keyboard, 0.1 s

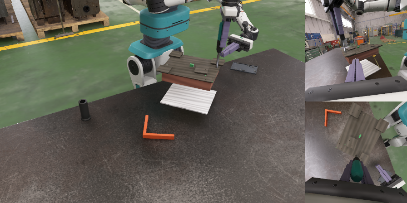R 306 491 1104, -1 100 1, 8 0 100, 27. L 361 617 1249, -73 14 -66, -67 1 74, 2. Base. Camera 802, 0 59 81, 100 0 0

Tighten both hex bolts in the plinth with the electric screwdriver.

R> d1 r2 s1 x10 L> x2
